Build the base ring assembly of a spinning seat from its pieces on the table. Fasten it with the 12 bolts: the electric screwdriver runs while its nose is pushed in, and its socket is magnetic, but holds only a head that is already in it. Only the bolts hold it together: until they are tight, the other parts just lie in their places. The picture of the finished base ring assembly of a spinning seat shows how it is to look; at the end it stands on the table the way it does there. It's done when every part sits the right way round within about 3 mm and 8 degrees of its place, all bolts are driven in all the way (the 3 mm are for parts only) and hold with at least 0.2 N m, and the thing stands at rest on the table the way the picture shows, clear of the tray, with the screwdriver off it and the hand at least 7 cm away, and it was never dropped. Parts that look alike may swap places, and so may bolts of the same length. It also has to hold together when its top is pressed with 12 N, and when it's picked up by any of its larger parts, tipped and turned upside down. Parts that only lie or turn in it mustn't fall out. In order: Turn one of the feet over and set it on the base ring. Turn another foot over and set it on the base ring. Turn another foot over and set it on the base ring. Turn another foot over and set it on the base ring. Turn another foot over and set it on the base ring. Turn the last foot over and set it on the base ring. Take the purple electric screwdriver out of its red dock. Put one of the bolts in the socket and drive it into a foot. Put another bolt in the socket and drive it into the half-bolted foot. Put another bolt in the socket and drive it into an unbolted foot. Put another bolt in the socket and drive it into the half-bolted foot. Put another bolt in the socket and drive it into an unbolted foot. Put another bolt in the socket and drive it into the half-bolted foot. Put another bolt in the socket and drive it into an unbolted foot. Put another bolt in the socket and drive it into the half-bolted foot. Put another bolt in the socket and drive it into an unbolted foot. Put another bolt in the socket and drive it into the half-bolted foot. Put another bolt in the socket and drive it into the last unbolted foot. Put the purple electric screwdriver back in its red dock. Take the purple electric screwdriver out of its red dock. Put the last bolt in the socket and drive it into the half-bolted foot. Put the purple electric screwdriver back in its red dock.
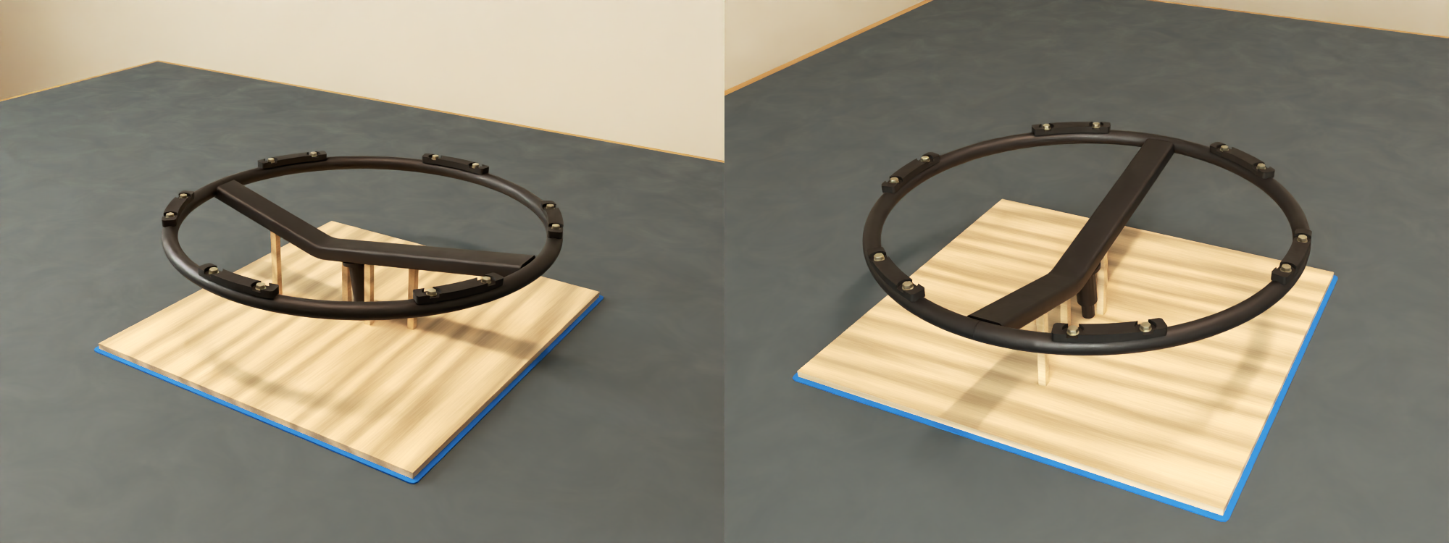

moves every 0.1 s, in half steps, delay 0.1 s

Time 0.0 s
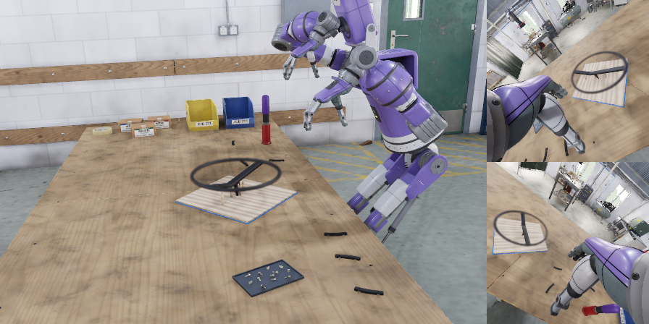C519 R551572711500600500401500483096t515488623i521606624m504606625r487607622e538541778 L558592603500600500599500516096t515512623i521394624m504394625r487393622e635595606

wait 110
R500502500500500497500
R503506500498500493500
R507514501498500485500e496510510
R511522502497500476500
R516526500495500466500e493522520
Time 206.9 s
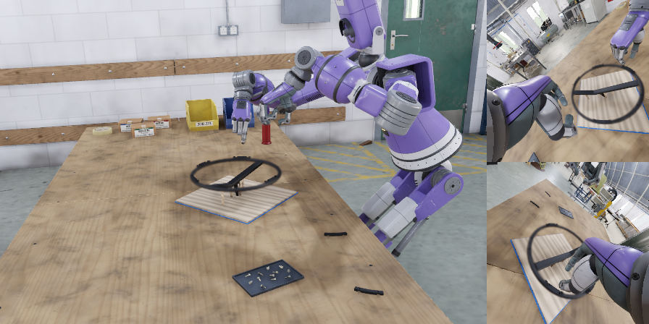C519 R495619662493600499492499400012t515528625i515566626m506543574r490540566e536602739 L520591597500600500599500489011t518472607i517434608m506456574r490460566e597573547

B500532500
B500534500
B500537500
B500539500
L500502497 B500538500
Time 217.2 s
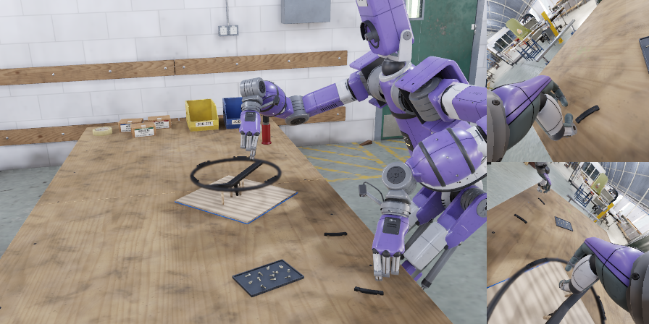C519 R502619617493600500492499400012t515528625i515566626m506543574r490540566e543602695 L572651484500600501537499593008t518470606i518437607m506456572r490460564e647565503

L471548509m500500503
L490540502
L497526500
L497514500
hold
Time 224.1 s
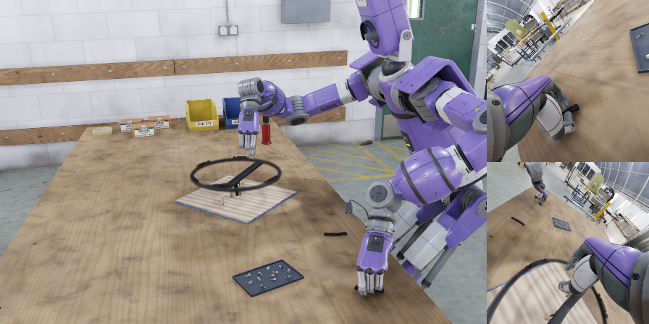C519 R501618617501600495485495401016t515524625i515568626m506543574r490540566e543602695 L565661486500600499537501593001t518466606i519444608m507456567r490459559e638571501

R479478511472538454500 L493430505502500501500
R479478511470540452500 L494412510504500501500
R480480514470540452500 L493402517507502504500
R480482514469540454500 L490400523513504506500
R481482513470540452500 L484402531519508509500
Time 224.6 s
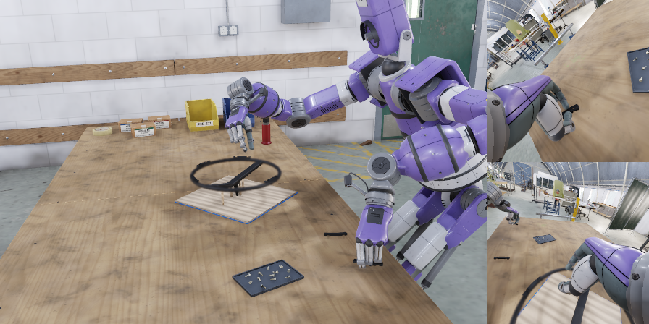C519 R497612619533587465449485415017t515524625i515569626m506543574r490540566e546606697 L564641488498600503538498592001t518466606i519444608m507456567r490459559e646565503

R481482510470542452500 L477402536525510511500
R484482510472540454500 L471408536526510512500e517498505
R487484512470540452500 L468412536528508514500
R488484514469540451500 L469412542528510514500
R488486514472540454500 L471418549526510512500
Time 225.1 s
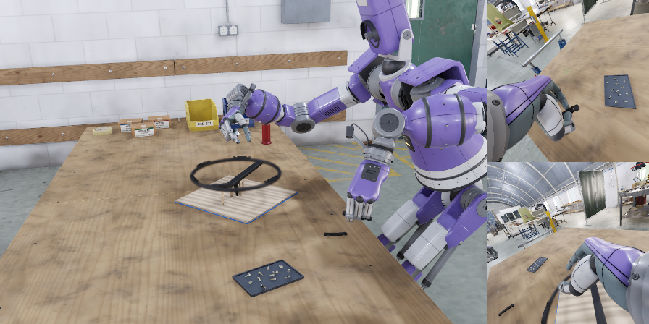C519 R493606620545555430418495443017t515524625i515569626m506543574r490540566e552613701 L557616498488596524546483587001t518466606i519444608m507456567r490459559e650563504

R487482512470542452500 L465420557526510515500
R486482509470540452500 L459428565526508515500
R488484508470540452500 L452440573526508512500
R490484505470540455500 L450450578525510511500
R495486490473534461500e523520513 L446464583523510513500
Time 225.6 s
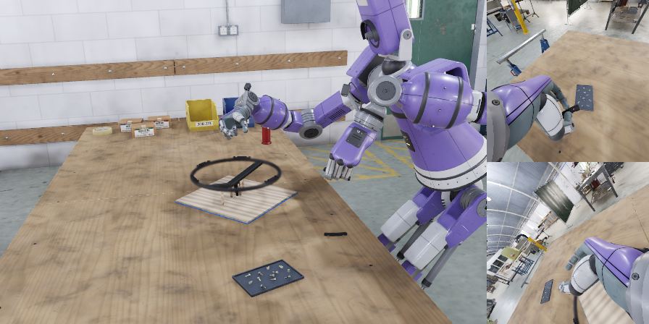C519 R490601622533520408406519471017t515524625i515569626m506543574r490540566e558619705 L548599513480587545554472579001t518466606i519444608m507456567r490459559e645565502

R501488474480526469500 L442474587522508511500
R503494466487514481500 L439488590522506511500
R505498470 L439498590520506510500
R503500481 L441502589518506510500
L440500586518506510500
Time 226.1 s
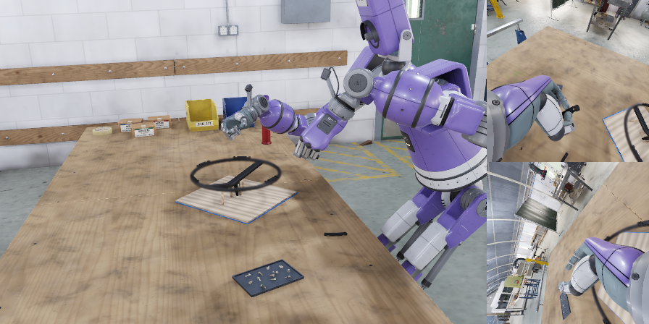C519 R489598616517500401408537484017t515524625i515569626m506543574r490540566e561622704 L531592539476574563564463568001t518466606i519444608m507456567r490459559e625571500

L443498586518506510500e431518506
L443498589518506510500
L446500591518506510500
L447506594518506510500
L447506594518506510500
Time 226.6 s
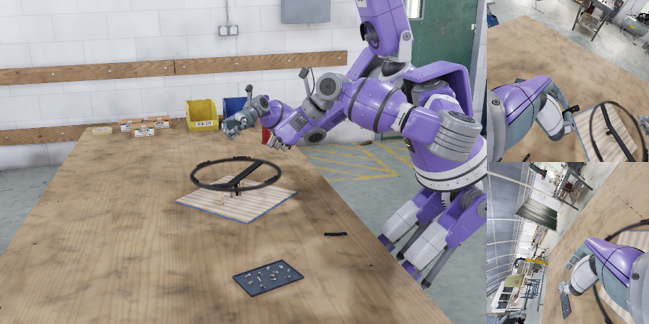C519 R489597616517500401408537484017t515524625i515569626m506543574r490540566e561623704 L518592560475562574570459559001t518466606i519445608m507456567r490459559e610576502

L444504594522508511500
L442504587526508512500
L439508588532510518500
L439510588540512522500e454548534
L442510585543514524500
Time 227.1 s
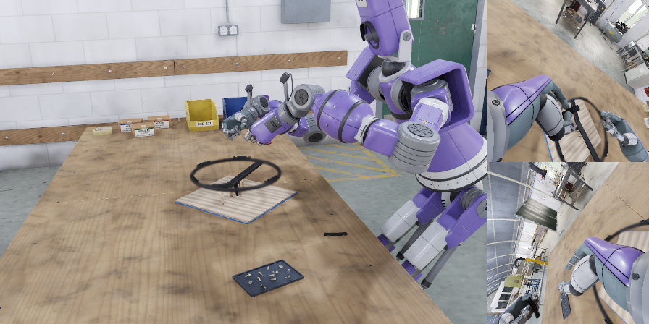C519 R489598616517500401408537484017t515524625i515569626m506543574r490540566e561623704 L502593587475539589580456542001t518466606i519445608m507456567r490459559e590587511

L444510584547516525500
L448512577544514523500
L462508555532510518500
L477506533521506513500t501497499
L489502512510502506500
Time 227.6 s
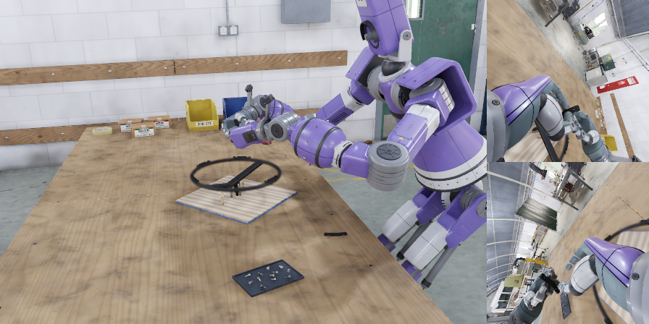C519 R489598616517500401408537484017t515524625i515569626m506543574r490540566e561622704 L490593606484503599591462516001t518466606i519445608m507456567r490459559e581600522

hold
hold
hold
hold
hold
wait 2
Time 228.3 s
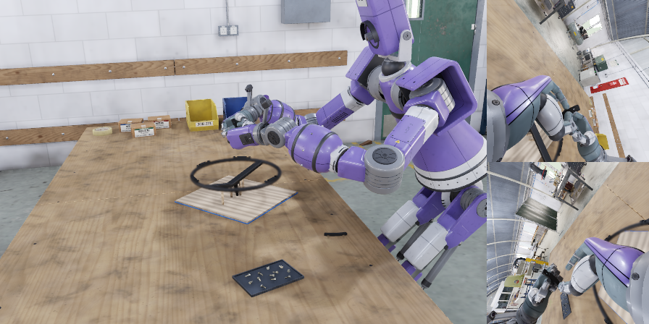C519 R489598616517500401408537484017t515524625i515569626m506543574r490540566e561622704 L489593607484500599592463515001t518466607i519445608m507456567r490459559e581601523

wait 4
B500501500
B500505500
B500511500
B500519500
B500525500
B500530500
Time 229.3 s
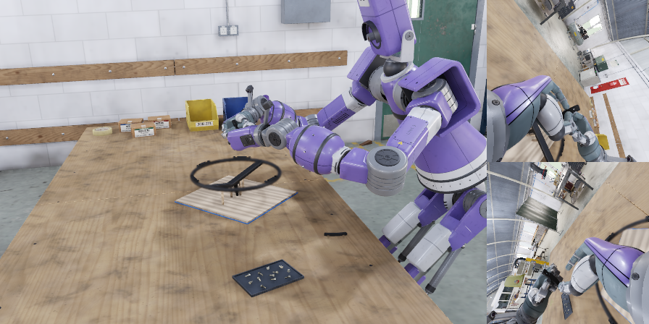C519 R490598609517500401408537484017t515524625i515569626m506543574r490540566e562622697 L490593600484500599592463515001t518466607i519445608m507456567r490459559e582601516

B500533500
B500536500
B499536499
B499535499
B500532500
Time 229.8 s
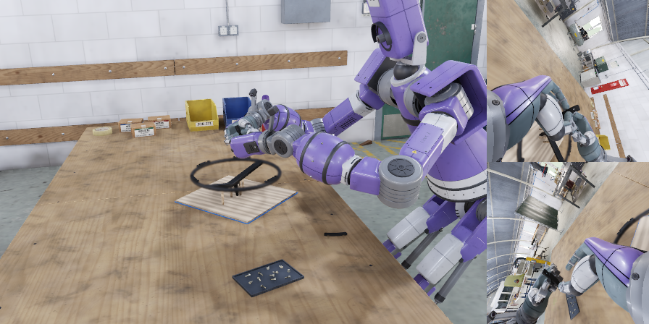C519 R494597591517500401408537485017t515524625i515569626m506543574r490540566e565622680 L494593582484500599592463515001t518466607i519445608m507456567r490459559e585601499

B500529500
B500523500
B500517500
B500510500
hold
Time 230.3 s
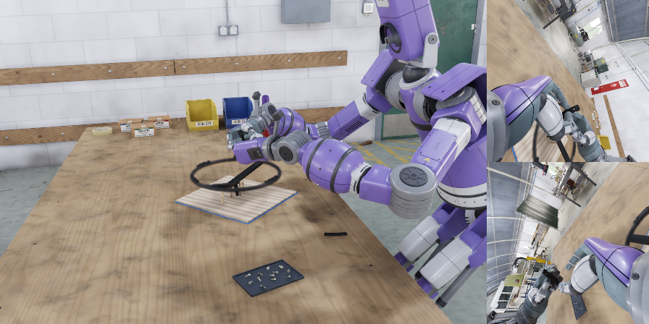C519 R495597580517500401408537485017t515524625i515569626m506543574r490540566e567622669 L495593571484500599592463515001t518466607i519445608m507456567r490459559e587601488

hold
hold
hold
hold
hold
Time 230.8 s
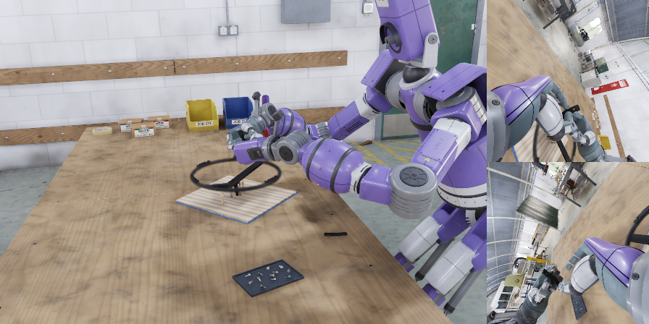C519 R495598581517500401408537485017t515524625i515569626m506543574r490540566e567622669 L495593572484500599592463515001t518466607i519445608m507456567r490459559e587601488

hold
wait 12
Li500502499
hold
hold
Lt500496498i501503498
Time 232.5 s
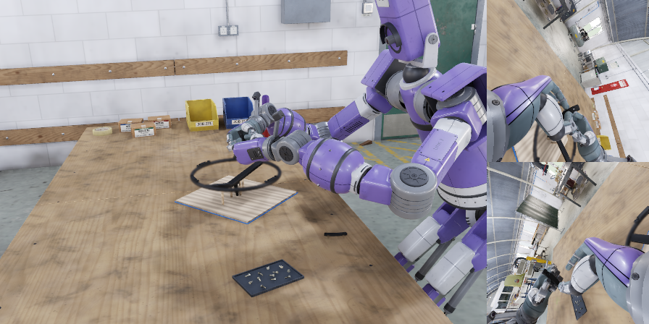C519 R495598581517500401408537485017t515524625i515569626m506543574r490540566e567622669 L495593572484500599592463515001t518466607i519445608m507456567r490459559e587601488

hold
hold
Li500503499
hold
R501500498
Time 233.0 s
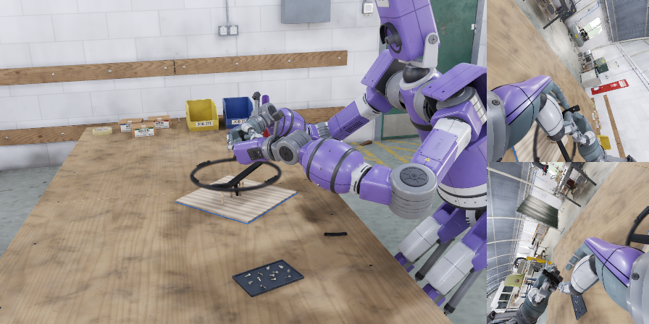C519 R495598581517500401408537485017t515524625i515569626m506543574r490540566e567622669 L495593572484500599592463515000t518466607i519445608m507456567r490459559e587601488

R501500490495498496500
R503502481491496492500
R504502471488496489500
R505504467486496488500
R504502471491498492500
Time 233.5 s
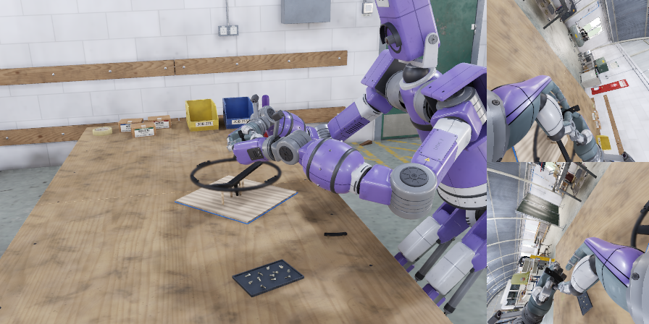C519 R496598576519491402411542479017t515524625i515569626m506543574r490540566e567624665 L495593572484500599592463515000t518466607i519445608m507456567r490459559e587601488

R503500479495498496500
R502496486498500499500
R504496490
R502498494
Li501504498
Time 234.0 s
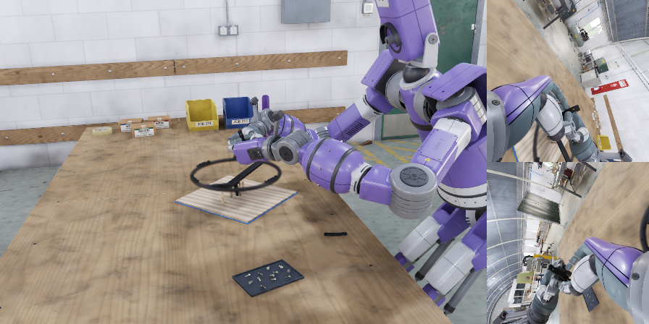C519 R497597572519489403412543478017t515524625i515569626m506543574r490540566e566625662 L495593572484500599592463515000t518466607i519445608m507456567r490459559e587601488

hold
R500500500
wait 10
Lt500497499
hold
hold
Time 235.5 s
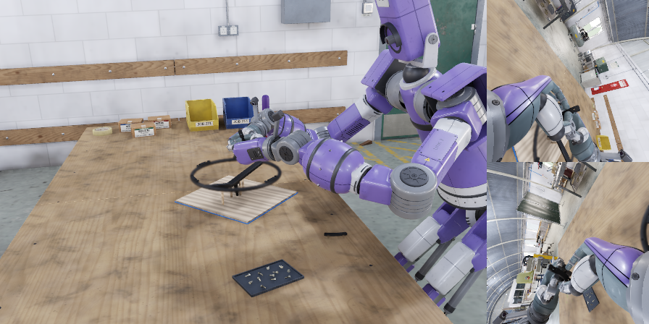C519 R497597572519489403412543478017t515524625i515569626m506543574r490540566e566625662 L495593572484500599592463515000t518466607i519445608m507456567r490459559e587601488

Lt500496498
hold
hold
hold
hold
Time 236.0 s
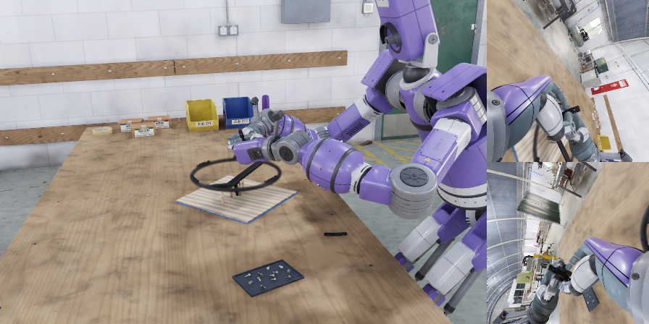C519 R497597572519489403412543478017t515524625i515569626m506543574r490540566e566625662 L495593572484500599592463515000t518466607i519445608m507456567r490459559e587601488

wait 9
R500500497
R500500494 Lt501496498
hold
hold
hold
hold
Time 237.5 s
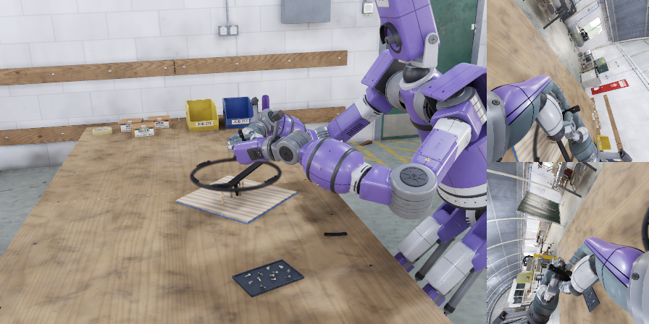C519 R497597571519489403412543478017t515524625i515569626m506543574r490540566e566625662 L495593572484500599592463515001t518466607i519445608m507456567r490459559e587601488

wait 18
Rt500507500i500493500
hold
Rt500506500i500493500
Rt500505500i501493500
Rt500505500i501493500
Rt500505500i501493500
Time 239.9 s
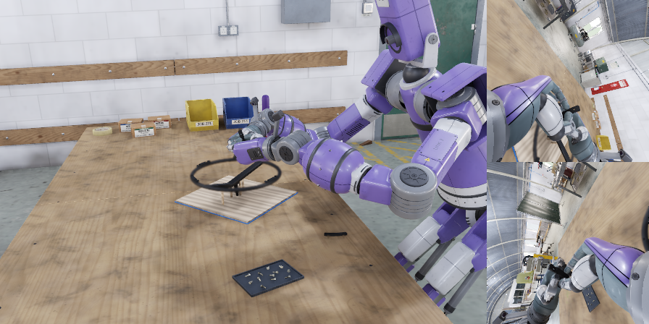C519 R497597571519489403412543478003t515532625i516558626m506543574r490540566e566625662 L495593572484500599592463515000t518466607i519445608m507456567r490459559e587601488

Rt500500499i501493499
R500500500t501505498i501495498r500500499
Rt501507498i501494498m500500497r500500497
Rt500509498
Rm500500497r500500497
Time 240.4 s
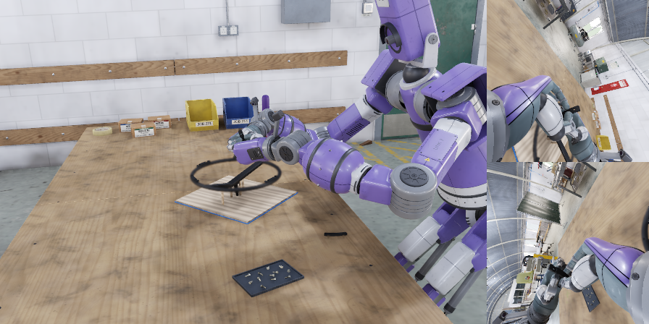C519 R497597571519489403412543478001t515534624i516555626m506543572r490540564e566625662 L495593572484500599592463515000t518466607i519445608m507456567r490459559e587601488

Rt500507499m500500497r500500497
Ri501493498m500500497
Rm500500497r500501498
Rt501506498
hold
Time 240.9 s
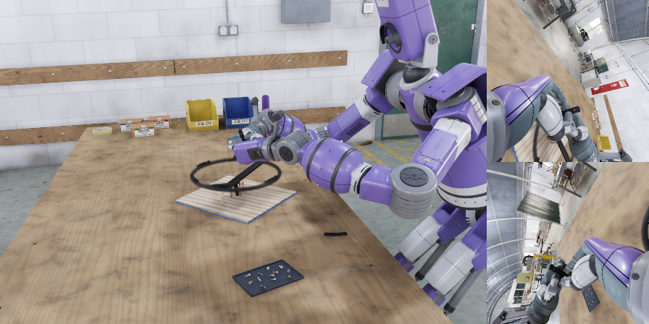C519 R497597571519489403412543478001t515534625i516555626m506544568r490541560e566625662 L495593572484500599592463515000t518466607i519445608m507456567r490459559e587601488

hold
hold
hold
Ri501494498
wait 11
Lt500497499i500502499
Lt500499500i500501500
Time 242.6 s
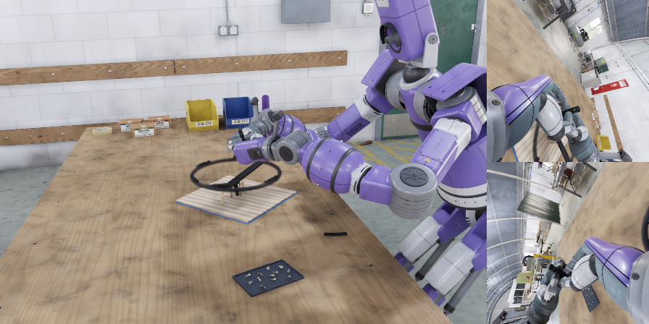C519 R497597571519489403412543478001t515534625i517555626m506544567r490541560e566625662 L495593572484500599592463515000t518466607i519445608m507456567r490459559e587601488

Rt501506499 Lt500501500i500499500
Lt500502500
Lt500503500i500497500
Rt502507498 Lt500504500i499494500m500500501r500500501
Lt500508501i499490500m500500504r500501504
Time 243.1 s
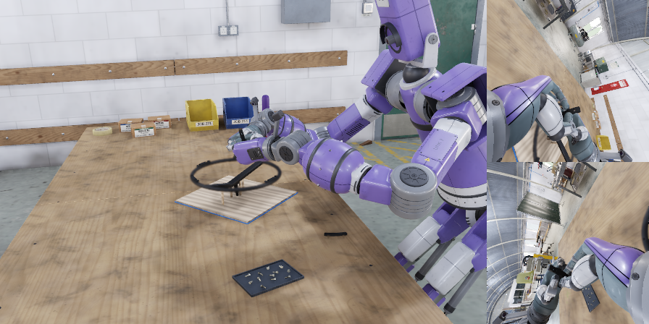C519 R497597571519489403412543478001t515534625i517555626m506544567r490541560e566625662 L495593572484500599592463515005t518469607i519442608m507456567r490458559e587601488

Lt500505500m500500506r500501505
Lt500502499m500500505r500501505
Li499498500m500500503
Lm500500502r500500502
hold
hold
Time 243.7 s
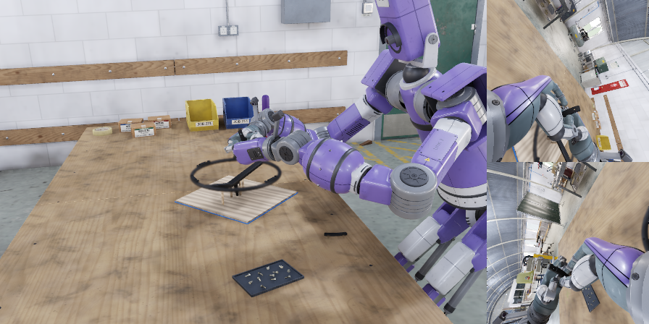C519 R497597571519489403412543478001t516534625i517555626m506544567r490541560e566625662 L495593572484500599592463515013t518473606i517433608m507456574r490460565e587601488

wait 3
Rt500506498
hold
hold
Rt501506499
hold
hold
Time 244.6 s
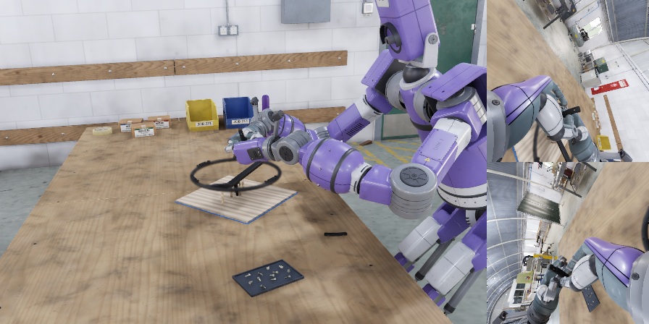C519 R497597571519489403412543478001t515534625i517555626m506544567r490541560e566625662 L495593572484500599592463515013t518473606i517433608m507456574r490460565e587601488

R499500507 L501500493
R495502517 L503500481
R491506532503496505500 L510500458496502502500
R485512548510488516500 L518500434489504504500
R480514547517480529500 L527496420474510509500
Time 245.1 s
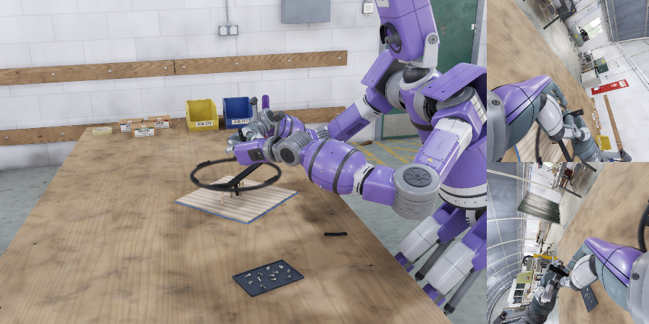C519 R496598574520490403412542477001t515534625i517555626m506544567r490541560e566625663 L496593568484501599592463515013t518473606i517433608m507456574r490460565e589600486

R479514532524472540500 L538490427454516516500
R480512517528468546500 L544486435440520519500
R479512511531466549500 L549488439435522520500
R482514508533466550500 L547490440433522518500
R485514508533466550500 L546488439432522517500
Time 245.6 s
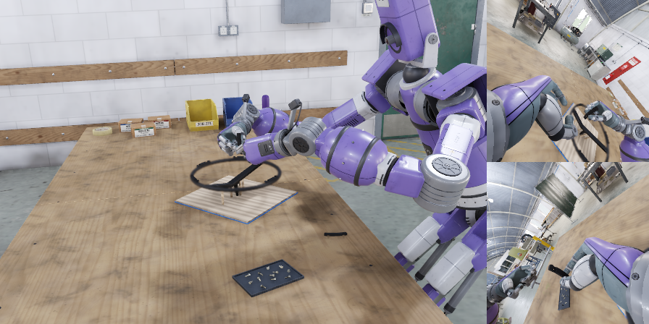C519 R491603583543525413410515460001t515534625i517555626m506544567r490541560e556614662 L507593547495544590598484513013t518473606i517433608m507456574r490460565e599589475

R486516507533466550500 L546490442433522513500
R485514508531466549500 L549492444434522511500e521452482
R485514508533466550500 L550492443431520511500
R488512508531466549500 L553492443433518510500
R491514508532464552500 L556492443432516507500
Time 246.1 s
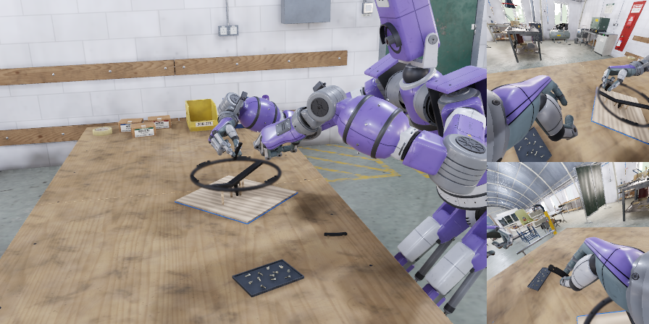C519 R488609586545567441425492434001t515534625i517555626m506544567r490541560e548602656 L520592531500587549600500499013t518473606i517433608m507456574r490460565e605578470

R491516508531466549500 L555494447434514503500
R488518508533466550500 L547494456442512502500
R488518508531466549500 L535496469456510501500
R489518509530466550500 L520500483473506500500
R489518509531466549500t502506498 L508500494
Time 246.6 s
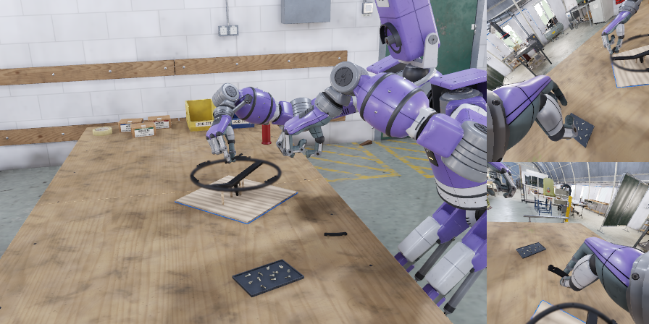C519 R484614589522594474454487412001t515534625i517555626m506544567r490541560e545596654 L532591518499600502599501488013t518473606i517433608m507456574r490460565e609573469

R491524511533466550500
R493528508530466548500
R495538506524474540500
R495550503517482526500t500506499
R497552503508492512500
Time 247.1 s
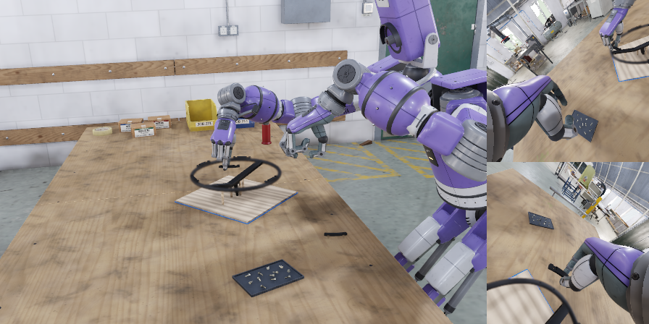C519 R481622592486599501484498401001t516534625i517555626m506544567r490541560e546597655 L532591517500600500599500488013t518473606i517433608m507456574r490460565e609573469

R500540500
R500526500t501506498
R500510500500500500500
hold
hold
